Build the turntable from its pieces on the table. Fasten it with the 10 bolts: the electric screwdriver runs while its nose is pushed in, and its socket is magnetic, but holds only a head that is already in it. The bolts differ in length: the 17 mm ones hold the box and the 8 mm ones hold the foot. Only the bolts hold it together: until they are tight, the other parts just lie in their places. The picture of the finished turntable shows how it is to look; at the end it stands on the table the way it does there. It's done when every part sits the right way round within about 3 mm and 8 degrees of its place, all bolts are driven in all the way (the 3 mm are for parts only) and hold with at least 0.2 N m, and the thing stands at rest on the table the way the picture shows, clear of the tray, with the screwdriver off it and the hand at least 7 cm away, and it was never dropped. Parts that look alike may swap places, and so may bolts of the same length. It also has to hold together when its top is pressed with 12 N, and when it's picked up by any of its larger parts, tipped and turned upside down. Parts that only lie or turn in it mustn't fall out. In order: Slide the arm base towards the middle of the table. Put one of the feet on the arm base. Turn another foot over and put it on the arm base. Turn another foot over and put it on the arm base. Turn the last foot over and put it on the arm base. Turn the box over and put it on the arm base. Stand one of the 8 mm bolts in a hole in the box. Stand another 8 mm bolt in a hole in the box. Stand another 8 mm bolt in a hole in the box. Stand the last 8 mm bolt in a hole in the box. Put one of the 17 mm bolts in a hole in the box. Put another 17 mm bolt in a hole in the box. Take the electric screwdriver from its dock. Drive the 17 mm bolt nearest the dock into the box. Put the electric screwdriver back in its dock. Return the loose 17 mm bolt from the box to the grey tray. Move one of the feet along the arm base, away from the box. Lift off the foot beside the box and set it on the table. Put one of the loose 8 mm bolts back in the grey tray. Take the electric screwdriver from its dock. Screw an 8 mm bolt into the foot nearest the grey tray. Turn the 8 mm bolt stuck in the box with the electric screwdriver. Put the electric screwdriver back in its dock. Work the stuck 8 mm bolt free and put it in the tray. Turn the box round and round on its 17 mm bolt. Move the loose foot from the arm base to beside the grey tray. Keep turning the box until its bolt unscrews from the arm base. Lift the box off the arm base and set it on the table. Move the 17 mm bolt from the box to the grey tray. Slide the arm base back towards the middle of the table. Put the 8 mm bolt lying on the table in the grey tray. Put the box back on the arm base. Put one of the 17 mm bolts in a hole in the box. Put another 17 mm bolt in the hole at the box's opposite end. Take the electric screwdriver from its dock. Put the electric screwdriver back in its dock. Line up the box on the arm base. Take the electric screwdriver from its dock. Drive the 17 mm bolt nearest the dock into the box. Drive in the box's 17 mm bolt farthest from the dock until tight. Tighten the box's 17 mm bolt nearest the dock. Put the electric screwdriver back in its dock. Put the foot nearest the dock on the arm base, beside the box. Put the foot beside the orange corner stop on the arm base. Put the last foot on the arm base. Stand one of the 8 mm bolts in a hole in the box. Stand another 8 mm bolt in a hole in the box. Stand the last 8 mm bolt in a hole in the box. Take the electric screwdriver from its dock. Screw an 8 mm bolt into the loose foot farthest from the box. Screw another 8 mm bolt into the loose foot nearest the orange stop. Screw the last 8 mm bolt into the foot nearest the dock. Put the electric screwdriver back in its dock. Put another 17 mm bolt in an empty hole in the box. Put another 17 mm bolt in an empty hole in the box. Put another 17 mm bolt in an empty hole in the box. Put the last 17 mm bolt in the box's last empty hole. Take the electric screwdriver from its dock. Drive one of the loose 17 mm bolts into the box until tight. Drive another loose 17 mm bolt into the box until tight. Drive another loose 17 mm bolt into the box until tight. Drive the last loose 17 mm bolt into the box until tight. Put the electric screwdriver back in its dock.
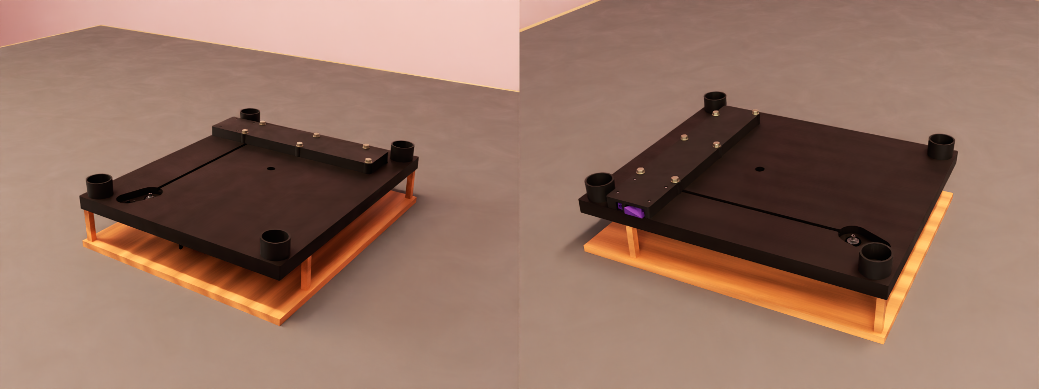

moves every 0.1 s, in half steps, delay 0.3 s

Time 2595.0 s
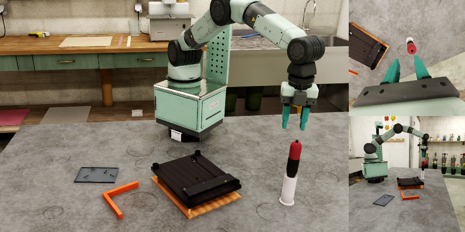C524 R588608474500600503598500478040e547531541

R391496477
R391498478
R391502477498500501500
R392512476
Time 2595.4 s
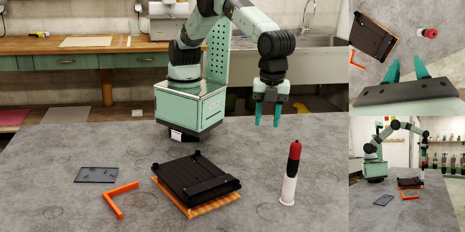C524 R564606469501600503597500478040e536526541

R392520476498502501500
R399536479
R404548481
R417566483
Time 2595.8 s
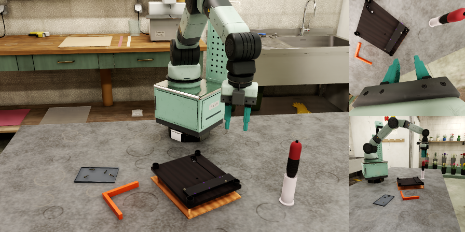C524 R544608465501600502597500477040e525525539

R429582485
R450596489
R466602492498502501500
R475606496
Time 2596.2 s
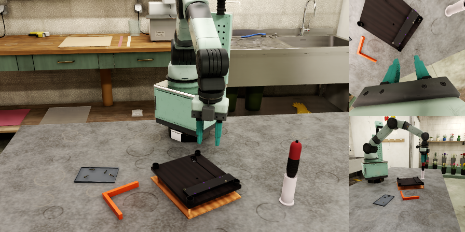C524 R527621461501600502597500477040e517530534

R477606497
R482604496
R484596495
R489574497
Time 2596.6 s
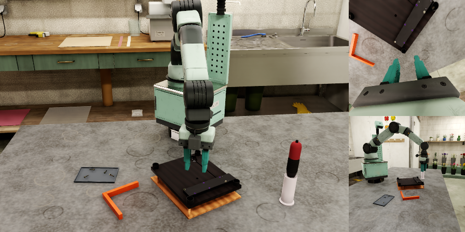C524 R520643460500600501597500476040e515540528

R492556498
R497530499
hold
hold
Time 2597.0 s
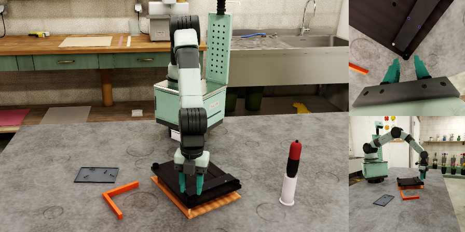C524 R518659459500600501597500476040e513550523

hold
hold
hold
hold
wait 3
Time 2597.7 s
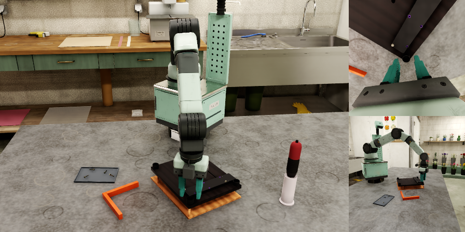C524 R518660459500600501597500476040e513551523

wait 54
R500500500500500500492
R500508500498500501500
R498520501
R497526504
R499524503
R501518502
R500512500
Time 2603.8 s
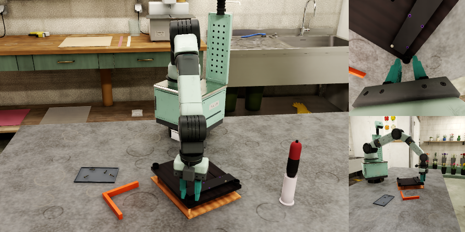C524 R518664459500600501597500476032e514553522

hold
R500502500
R500500500500500500468
hold
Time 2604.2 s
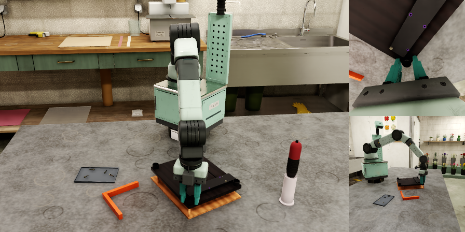C524 R518667460500600500597500476032e514555521

hold
hold
hold
hold
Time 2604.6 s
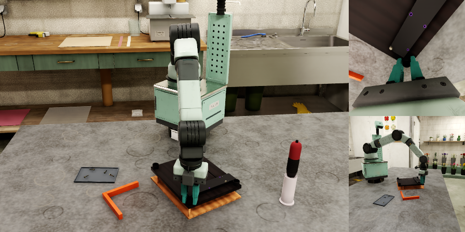C524 R518667460500600500597500476021e514555521

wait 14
R500500500500502500500
hold
hold
hold
hold
hold
hold
hold
hold
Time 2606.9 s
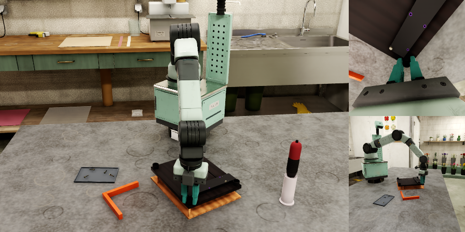C524 R518667460500600500597500475021e514555521

hold
hold
hold
hold
hold
hold
hold
hold
hold
hold
R500500500500502500500
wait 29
